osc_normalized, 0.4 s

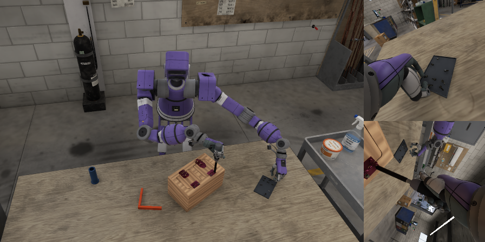R 575 239 304, 90 28 -33, -32 95 -6, 0, tips 65 96 78, 21 30 72, 6 27 61, -11 25 58. L 462 606 35, 5 -26 -96, -98 -18 0, 7, tips 17 -31 106, 18 -62 107, 7 -43 74, -10 -40 66. Base. Camera 1537 -10 1386, -76 3 -64, 1 100 3

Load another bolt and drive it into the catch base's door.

[-0.002, 0.021, -0.002, 0.000, 0.000, 0.000, 1.00, 0.000, 0.000, 0.000, 0.000, 0.000, 0.000, 0.000, 0.000, 0.000, 0.000, 0.000, 0.000, 0.000, 0.000, 0.000, 0.000, 0.000, 0.000, 0.87, 0.000, 0.000, 0.000, 0.000, 0.000, 0.000, 0.000, 0.000, 0.000, 0.000, 0.000, 0.000, 0.000, 0.000, 0.000]
